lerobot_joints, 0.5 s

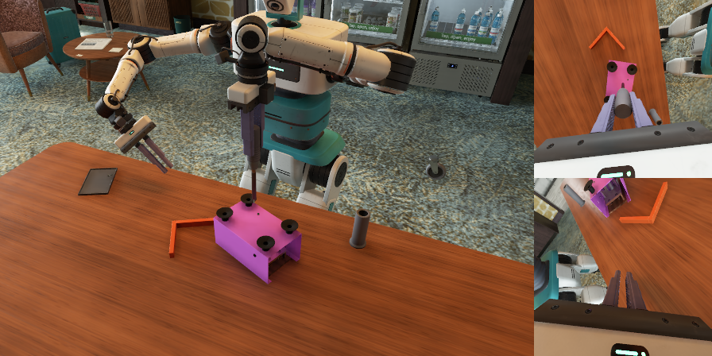R joints 62 68 -79 95 -57 71 -35, 392 -236 84, -17 66 -73, 70 -44 -56, 13. L joints 113 35 -89 91 -70 103 -26, 460 160 334, 0 0 -100, -100 -9 0, 32. Torso joints 347. Base. Camera 1131 640 837, -68 -44 -59, -55 83 0
{"right_j1.pos": 62.0, "right_j2.pos": 68.4, "right_j3.pos": -79.4, "right_j4.pos": 95.1, "right_j5.pos": -57.1, "right_j6.pos": 70.6, "right_j7.pos": -35.3, "right_grip.pos": 10, "left_j1.pos": 113.0, "left_j2.pos": 34.6, "left_j3.pos": -88.8, "left_j4.pos": 91.2, "left_j5.pos": -70.2, "left_j6.pos": 103.4, "left_j7.pos": -25.9, "left_grip.pos": 25, "t1.pos": 347.1, "forward.pos": 0.0, "left.pos": 0.0, "turn_left.pos": 0.0}

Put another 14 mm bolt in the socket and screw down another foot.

{"right_j1.pos": 72.9, "right_j2.pos": 72.1, "right_j3.pos": -84.7, "right_j4.pos": 93.8, "right_j5.pos": -73.0, "right_j6.pos": 77.2, "right_j7.pos": -3.2, "right_grip.pos": 10, "left_j1.pos": 109.8, "left_j2.pos": 37.2, "left_j3.pos": -90.8, "left_j4.pos": 76.6, "left_j5.pos": -77.0, "left_j6.pos": 104.3, "left_j7.pos": -44.2, "left_grip.pos": 17, "t1.pos": 346.8, "forward.pos": 0.0, "left.pos": 0.1, "turn_left.pos": 0.0}
